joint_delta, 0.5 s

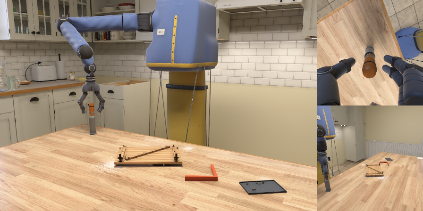R joints 89 53 -119 121 -65 -15 4, 570 -312 158, 0 0 -100, -86 50 0, 77, tips 0 -53 177, 15 47 178, -15 46 178. Torso joints 881. Base. Camera 1844 990 523, -83 -52 -19, -53 85 0

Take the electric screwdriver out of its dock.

R500500500500500500500443t500532494i500470494m500471494 B500500500
